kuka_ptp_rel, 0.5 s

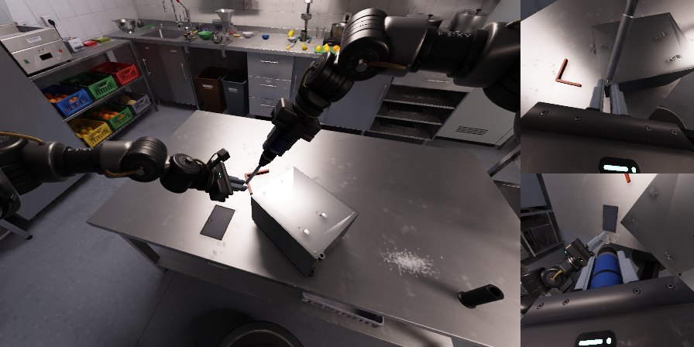R joints 111 24 -100 98 -55 24 -6, 541 -39 1181, 0 49 -87, 1 -87 -49, 37. L joints 84 38 -101 116 -30 -21 -101, 535 56 1034, 37 -65 -67, -92 -33 -19, 12. Torso joints 825. Base. Camera 131 -1 1521, 68 0 -73, -1 -100 0

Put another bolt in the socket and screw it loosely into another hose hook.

R: PTP_REL {A1 4.95, A2 -6.56, A3 -6.76, A4 -10.75, A5 -8.12, A6 6.21, A7 -7.63}
R: GRIP(0.4)
L: PTP_REL {A1 -1.98, A2 1.23, A3 -3.51, A4 -6.53, A5 -2.76, A6 5.39, A7 -8.51}
